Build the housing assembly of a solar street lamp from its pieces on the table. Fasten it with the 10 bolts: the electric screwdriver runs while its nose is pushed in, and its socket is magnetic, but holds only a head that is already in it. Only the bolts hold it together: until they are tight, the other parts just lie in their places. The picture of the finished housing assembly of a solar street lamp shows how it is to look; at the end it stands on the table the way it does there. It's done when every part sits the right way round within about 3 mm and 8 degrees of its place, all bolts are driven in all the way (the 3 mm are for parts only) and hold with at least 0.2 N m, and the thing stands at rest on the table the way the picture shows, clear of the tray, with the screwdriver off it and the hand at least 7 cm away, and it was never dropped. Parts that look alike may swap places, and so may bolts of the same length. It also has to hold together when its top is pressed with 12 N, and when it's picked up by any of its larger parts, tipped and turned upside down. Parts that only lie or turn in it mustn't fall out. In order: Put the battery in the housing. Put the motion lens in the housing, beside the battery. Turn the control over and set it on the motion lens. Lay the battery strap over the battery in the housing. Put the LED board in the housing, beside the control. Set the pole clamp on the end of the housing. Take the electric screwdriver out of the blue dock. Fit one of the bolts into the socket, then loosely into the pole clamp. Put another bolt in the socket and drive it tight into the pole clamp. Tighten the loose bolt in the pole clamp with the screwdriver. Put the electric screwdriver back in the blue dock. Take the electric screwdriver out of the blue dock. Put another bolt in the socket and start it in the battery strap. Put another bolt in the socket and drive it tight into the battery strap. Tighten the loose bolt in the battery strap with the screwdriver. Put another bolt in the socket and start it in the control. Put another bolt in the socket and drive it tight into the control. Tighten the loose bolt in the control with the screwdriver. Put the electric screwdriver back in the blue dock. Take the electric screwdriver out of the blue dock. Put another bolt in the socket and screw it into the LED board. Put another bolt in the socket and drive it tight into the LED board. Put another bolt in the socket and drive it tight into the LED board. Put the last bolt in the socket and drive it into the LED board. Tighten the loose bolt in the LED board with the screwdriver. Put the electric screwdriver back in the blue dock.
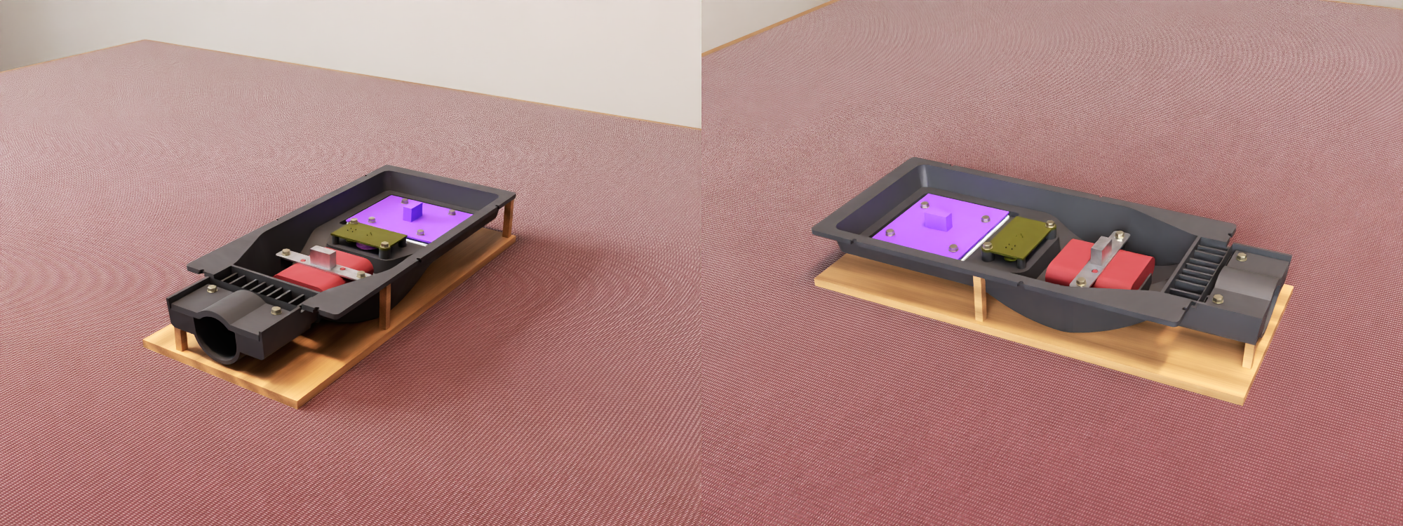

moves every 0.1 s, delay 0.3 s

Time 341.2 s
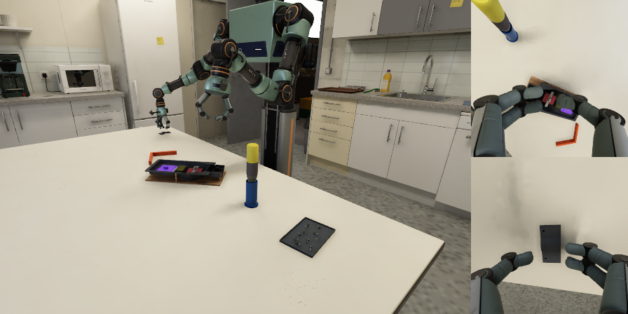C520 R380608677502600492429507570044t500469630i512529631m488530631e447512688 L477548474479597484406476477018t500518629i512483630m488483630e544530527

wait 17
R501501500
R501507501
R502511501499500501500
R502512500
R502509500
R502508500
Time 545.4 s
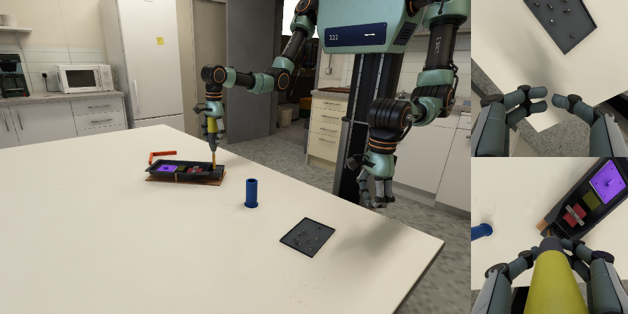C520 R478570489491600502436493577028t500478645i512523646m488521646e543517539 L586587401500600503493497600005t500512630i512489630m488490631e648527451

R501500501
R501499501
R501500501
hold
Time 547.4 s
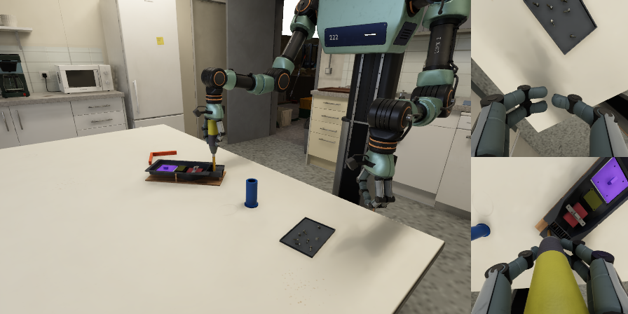C520 R478573489491600502436493577028t500478645i512523646m488521646e543517539 L586587401500600503493497600005t500512630i512489630m488490631e648527451

hold
R501499500
R501501501
R501503501
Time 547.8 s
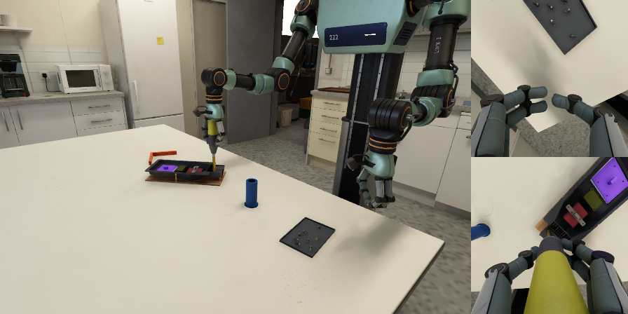C520 R478573489491600502436493577028t500478645i512523646m488521646e543517539 L586587401500600503493497600005t500512630i512489630m488490631e648527451

R501504501
R501504501
hold
hold
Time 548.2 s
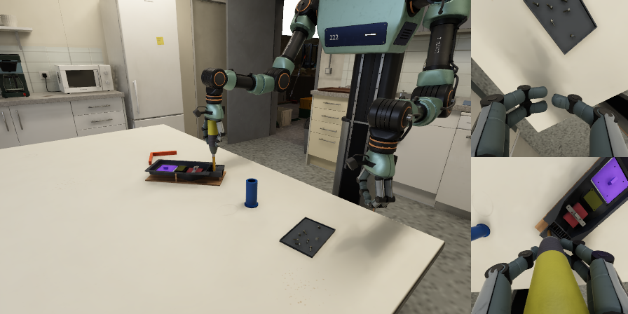C520 R478573489491600502436493577028t500478645i512523646m488521646e543517539 L586587401500600503493497600005t500512630i512489630m488490631e648527451

R501503502
R501503502
hold
R501503501
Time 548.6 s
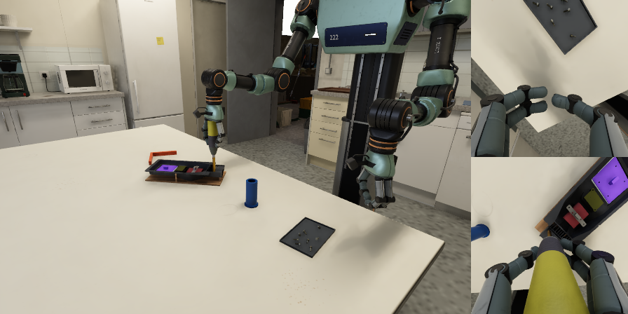C520 R478574489491600502436493577028t500478645i512523646m488521646e543517539 L586587401500600503493497600005t500512630i512489630m488490631e648527451

R501503501
R501503501
hold
R501503502
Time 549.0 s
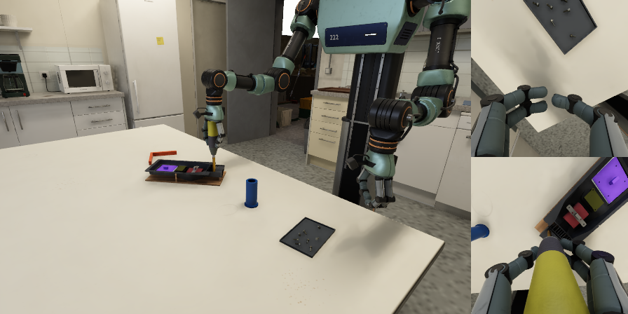C520 R478574489491600502436493577028t500478645i512523646m488521646e543517539 L586587401500600503493497600005t500512630i512489630m488490631e648527451

hold
R501504502
hold
hold
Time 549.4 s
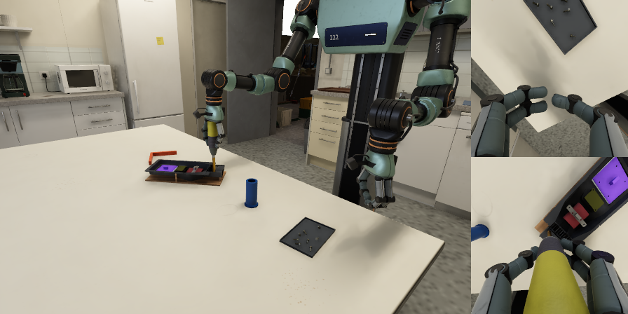C520 R478574489491600502436493577028t500478645i512523646m488521646e543517539 L586587401500600503493497600005t500512630i512489630m488490631e648527451

hold
hold
R502503502
hold
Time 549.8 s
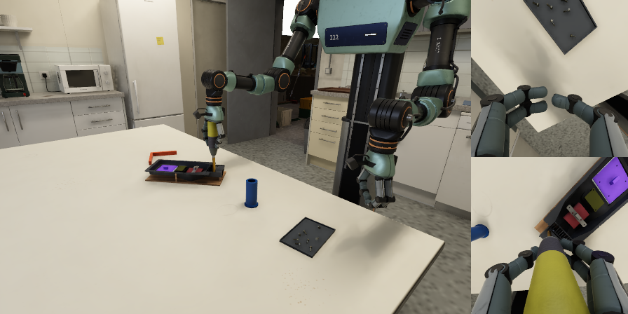C520 R478574489491600501436493577028t500478645i512523646m488521646e543517539 L586587401500600503493497600005t500512630i512489630m488490631e648527451

R501504502
hold
R501503501
hold
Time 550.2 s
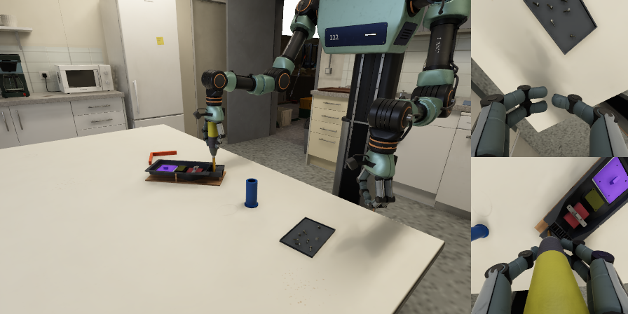C520 R478575489491600501436493577028t500478645i512523646m488521646e543517539 L586587401500600503493497600005t500512630i512489630m488490631e648527451

hold
hold
hold
hold
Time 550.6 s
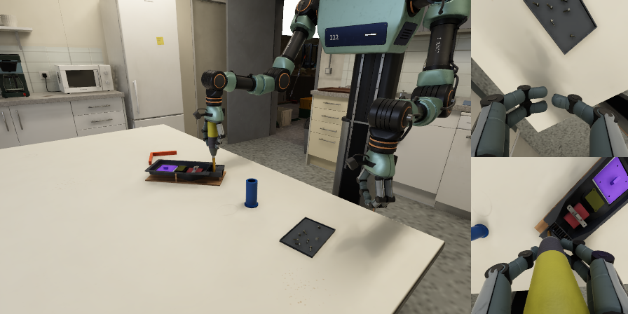C520 R478575489491600501436493576028t500478645i512523646m488521646e543517539 L586587401500600503493497600005t500512630i512489630m488490631e648527451

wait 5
R501501503499500499500
R499499505497500497500
R495499509494500495500
R492501512491500492500
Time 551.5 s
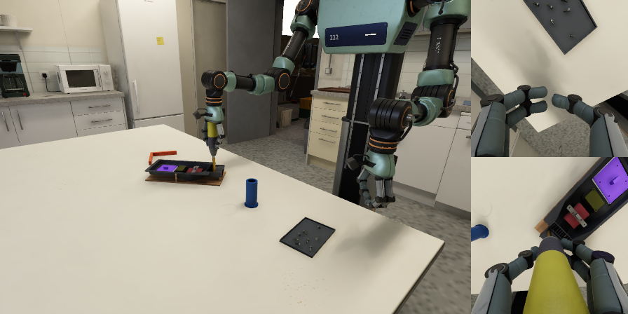C520 R478575489491600501436493577028t500478645i512523646m488521646e543517539 L586587401500600503493497600005t500512630i512489630m488490631e648527451

R489502516488500490500
R489503517487500489500
R489505518486500489500
R489505517487500489500
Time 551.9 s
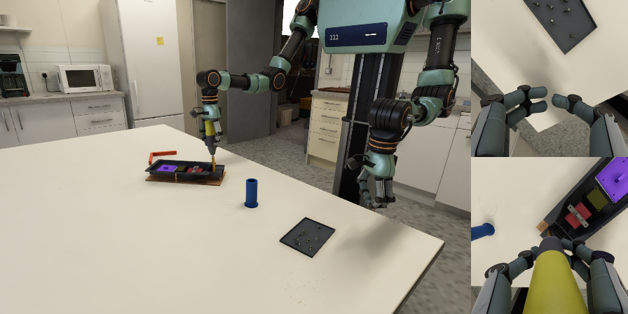C520 R475574492499600492436506577028t500478645i512523646m488521646e539516543 L586587401500600503493497600005t500512630i512489630m488490631e648527451

R491503513490500491500
R494500508493501494500
R498496504
R500492502499500500500
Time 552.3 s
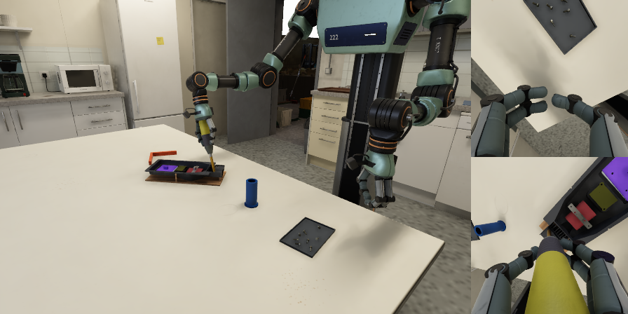C520 R472575497512596476438526574028t500478645i512523646m488521646e531513553 L586587401500600503493497600005t500512630i512489630m488490631e648527451

R501491501
hold
R501496501
hold
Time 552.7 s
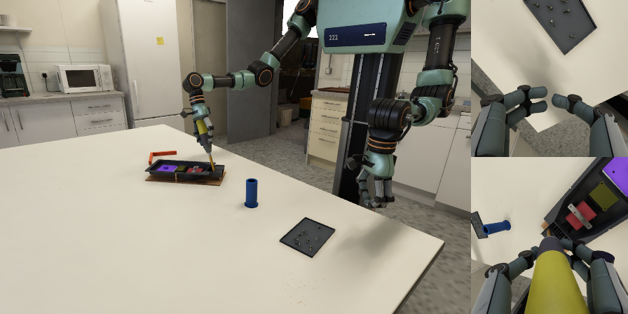C520 R470574499517594470440534572028t500478645i512524646m488521646e528511556 L586587401500600503493497600005t500512630i512489630m488490631e648527451

hold
hold
hold
hold
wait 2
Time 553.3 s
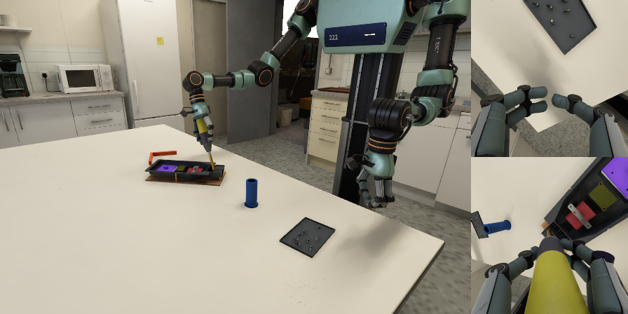C520 R470574499517594470440534572028t500478645i512524646m488521646e528511556 L586587401500600503493497600005t500512630i512489630m488490631e648527451

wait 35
Rm500482493
hold
hold
hold
hold
hold
hold
hold
hold
hold
hold
hold
hold
hold
hold
hold
hold
hold
hold
hold
hold
R503494498501500501500
R506488495504500504500
R508479491507500506500
R509469490509500507500
R508461491507500506500
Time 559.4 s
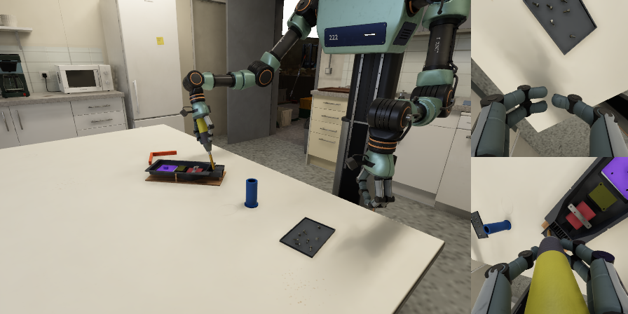C520 R470573498516594471439533572028t500478645i512524646m488521646e528511556 L586587401500600503493497600005t500512630i512489630m488490631e648527451

R505460497504500503500
R502466500
R500474501
R501484501
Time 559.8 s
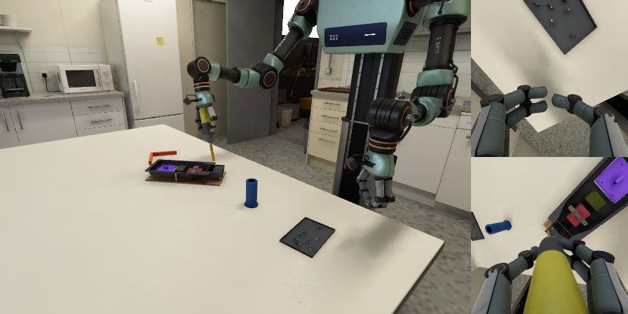C520 R473563495508598480437521575028t500478645i512524646m488521646e532513552 L586587401500600503493497600005t500512630i512489630m488490631e648527451

hold
hold
hold
R501497500
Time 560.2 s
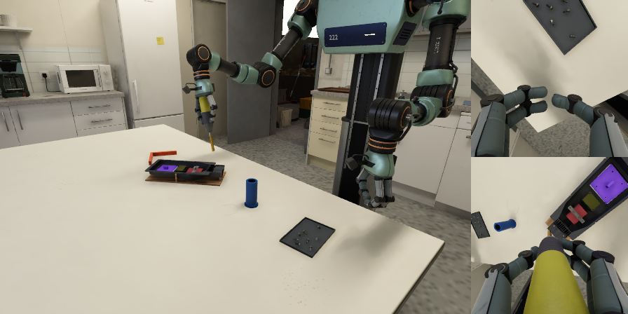C520 R473552495508598481437520575028t500478645i512524646m488521646e530512552 L586587401500600503493497600005t500512630i512489630m488490631e648527451

hold
B500501500
B499508500
B496520500
B493535499
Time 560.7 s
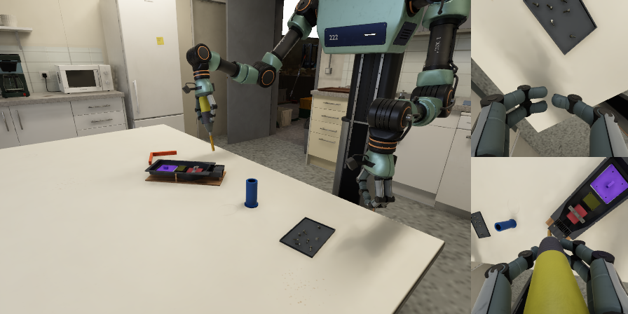C520 R473552495508598481437520575028t500478645i512524646m488521646e530512552 L586587401500600503493497600005t500512630i512489630m488490631e648527451

B490548499
B489558499
B488562499
B488563499
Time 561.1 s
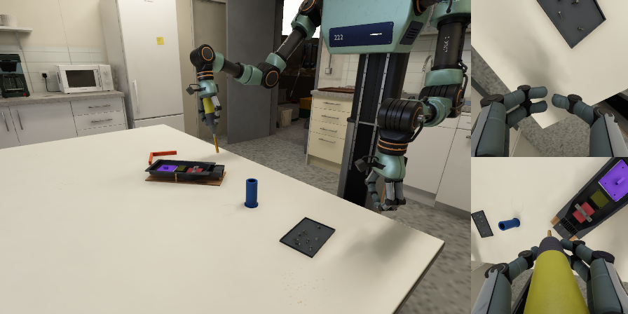C520 R479553490509598481438520575028t500478645i512524646m488521646e535512547 L592587396501600503493497600005t500512630i512489630m488490631e654527446

B488559499
B490550499
B492539499
B495525500
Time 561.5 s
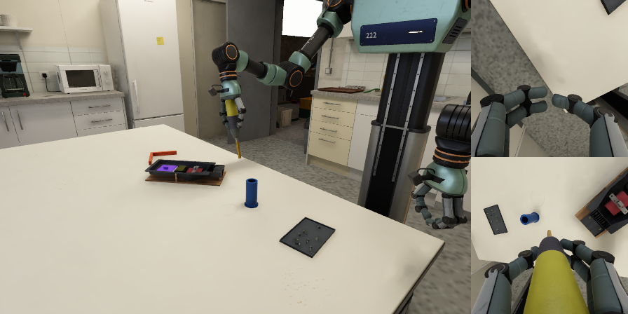C520 R501552472508598481438520576028t500478645i512524646m488521646e555512531 L613587378500600504493496600005t500512630i512489630m488490631e673527430

B498511500
hold
hold
hold
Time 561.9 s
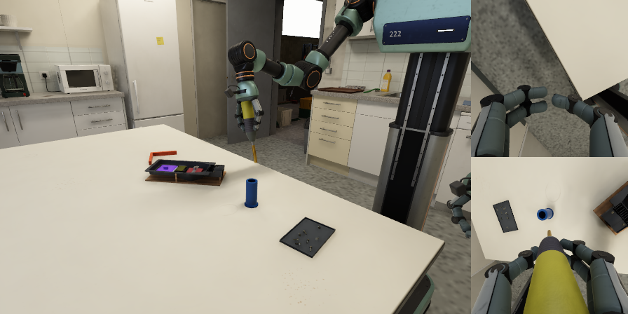C520 R512552463508598481438519576028t500478645i512524646m488521646e568512520 L624588369500600504494496600005t500512630i512489630m488490631e686527419

hold
hold
hold
hold
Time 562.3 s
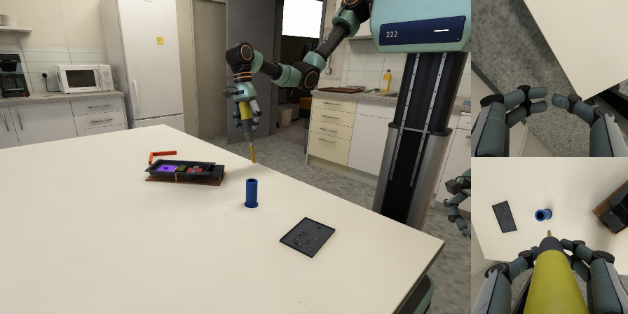C520 R510553464508598481438520576028t500478645i512524646m488521646e568512520 L623587370500600503494497600005t500512630i512489630m488490631e686527418

hold
hold
hold
hold
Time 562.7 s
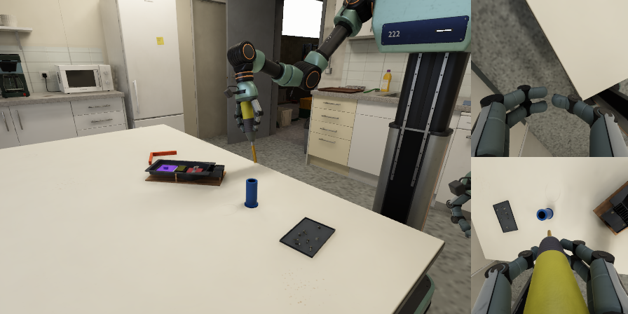C520 R511552463508598481438520576028t500478645i512524646m488521646e568512520 L624587369500600503494497600005t500512630i512489630m488490631e686527418

hold
R505498497502500502500
R509501491504500504500
R516504482507499506500
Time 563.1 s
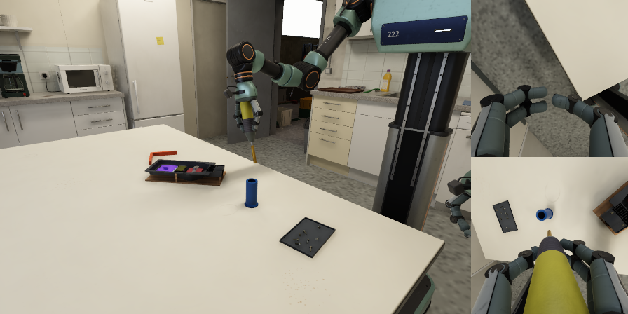C520 R511552464508598481438520576028t500478645i512524646m488521646e568512520 L623587369500600503494497600005t500512630i512489630m488490631e686527418

R521506476510499508500
R522506473512500509500
R519506475511500509500
R511504480508499506500
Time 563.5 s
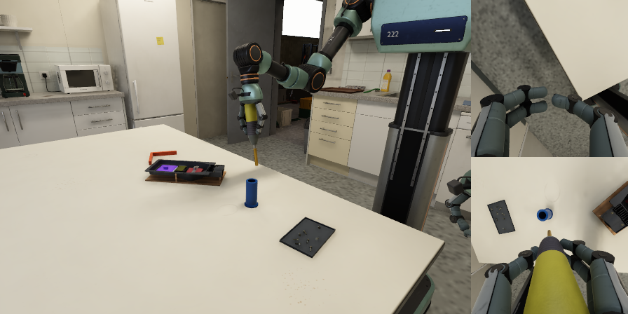C520 R515554459502599488436511576028t500478645i512524646m488521646e572514515 L623587369500600503494497600005t500512630i512489630m488490631e686527418

R502502488504499503500m500483494
R496500494
hold
hold
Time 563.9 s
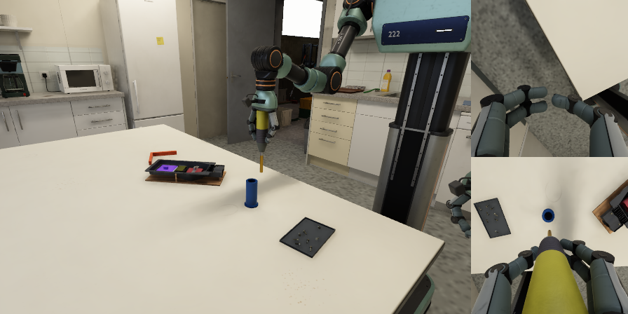C520 R520557450493600502436494576028t500478645i512523646m488521646e582515501 L624587369500600503494497600005t500512630i512489630m488490631e686527418

hold
hold
hold
hold
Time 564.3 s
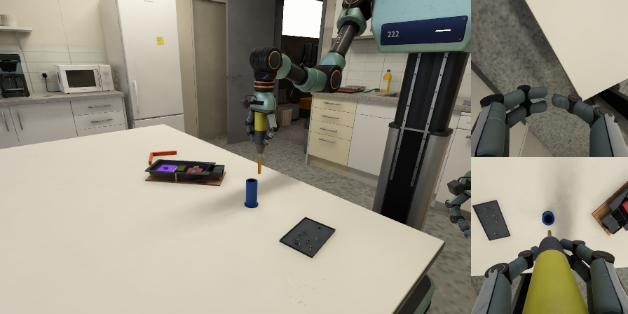C520 R519558449492600502436494576028t500478645i512523646m488521646e582513499 L623587369500600503494497600005t500512630i512489630m488490631e686527418

hold
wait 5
R497497497499500501500
R490497491
R486502487498501501500
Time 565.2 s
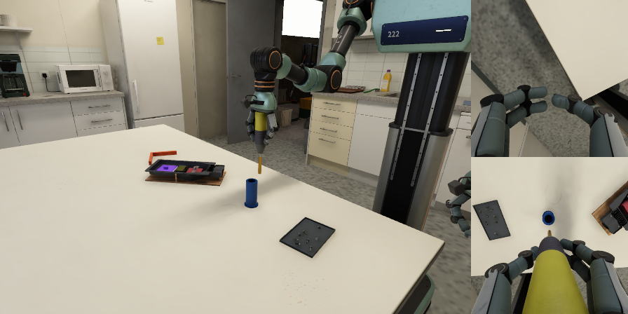C520 R519558449492600502436494576028t500478645i512523646m488521646e582514499 L624587369500600503494497600005t500512630i512489630m488490631e686527418

R487511489
R491520493
R496524498499500501500
R500528501
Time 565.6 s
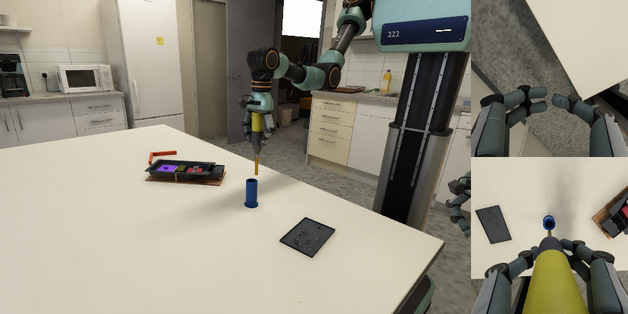C520 R516558446491600501436494576028t500478645i512524646m488521646e579511497 L624587369500600503494497600005t500512630i512489630m488490631e686527418

R502529503
R501527502
R501522501
R500516500
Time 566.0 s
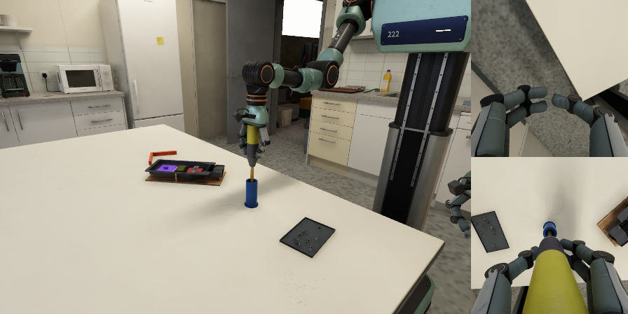C520 R513569444491600500436495577028t500478645i512524646m488521646e577510496 L623587369500600503494497600005t500512630i512489630m488490631e686527418

R501511501
R501507501
R501506501
R501503501
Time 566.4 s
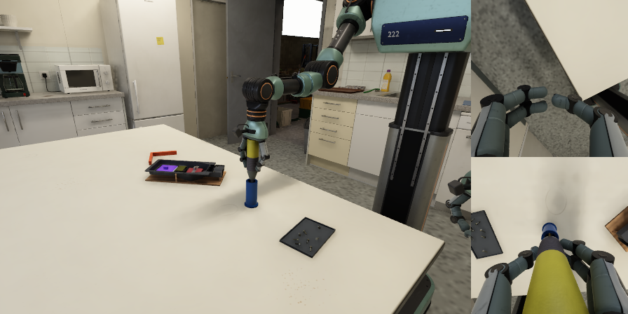C520 R513579444491600500436495577028t500478645i512524646m488521646e577509496 L623587369500600503494497600005t500512630i512489630m488490631e686527418

hold
hold
hold
hold
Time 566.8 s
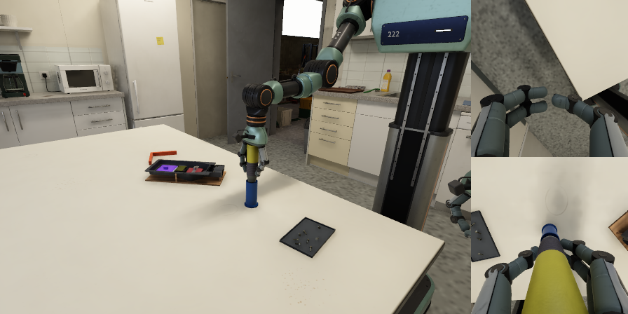C520 R512583444491600500436495577028t500478645i512524646m488521646e576509496 L623587369500600503494497600005t500512630i512489630m488490631e686527418

hold
R501500501t500519492i500483494m500486495
Rt500508498i500493499m500495499
Rt500499500i500501500m500501500
Rt500498500i500502500m500502500
Rt500497500i500503500m500503500
Rt500496500i500504500m500504500
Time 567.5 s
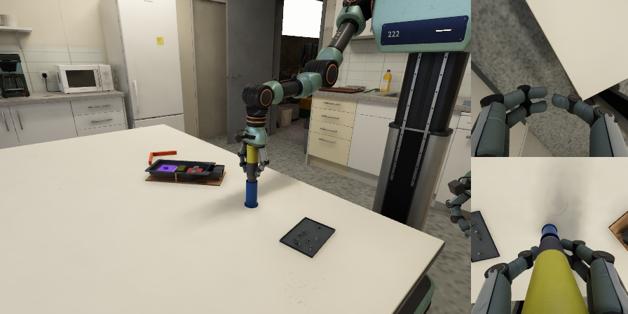C520 R512583444491600499436494577028t500477645i512524646m488521646e576509496 L624587369500600503494497600005t500512630i512489630m488490631e686527418

Rt500488500i500511500m500512500
Rm500512500
Ri500506500m500508500
hold
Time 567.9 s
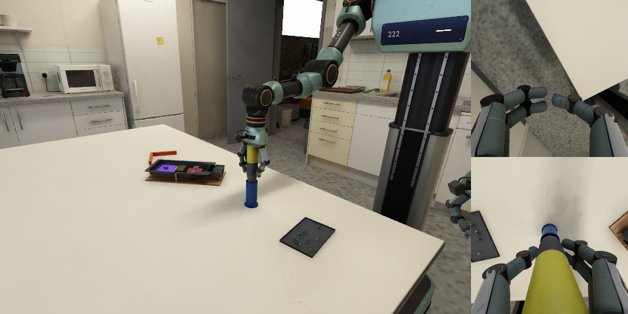C520 R512583444491600499436494577035t500474646i512527647m488525646e576509496 L624587369500600503494497600005t500512630i512489630m488490631e686527418

hold
R501497501
R501496501
hold
hold
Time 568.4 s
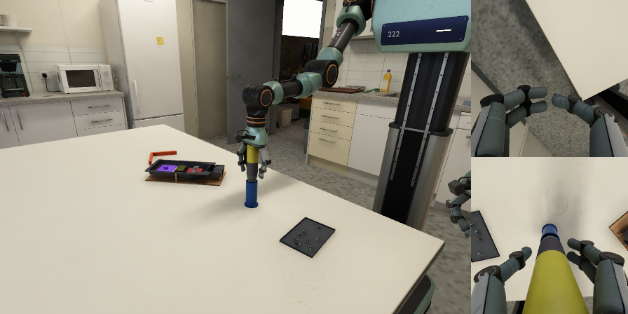C520 R512583444491600499436495577055t500463646i512536647m488535646e576509496 L624587369500600503494497600005t500512630i512489630m488490631e686527418

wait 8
R500499501
R499500501
R498501501
hold
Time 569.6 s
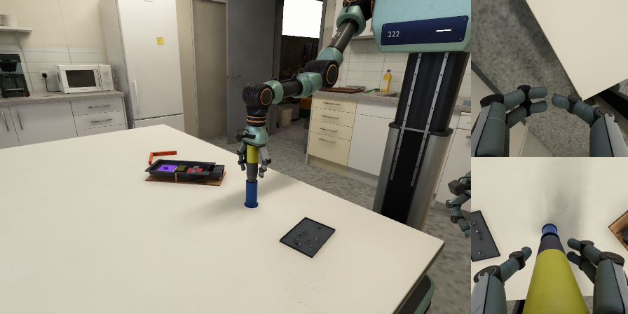C520 R513582444491600499436495577055t500463646i512536647m488535646e577509496 L624587369500600503494497600005t500512630i512489630m488490631e686527418

hold
R501499501
Rt500504500i500497500m500497500
Rt500505500i500495500m500495500
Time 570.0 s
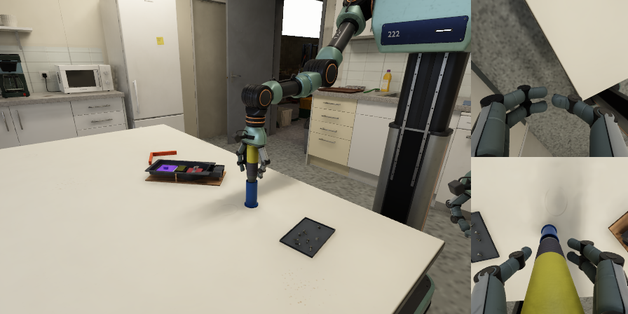C520 R512583444491600499436495577055t500463646i512536647m488535646e576508496 L624587369500600503494497600005t500512630i512489630m488490631e686527418

Rt500505500i500495500
Rt500505500i500495500m500495500
Rt500505500i500495500m500495500
Rt500506500i500495500m500495500
Rt500506500i500495500m500495500
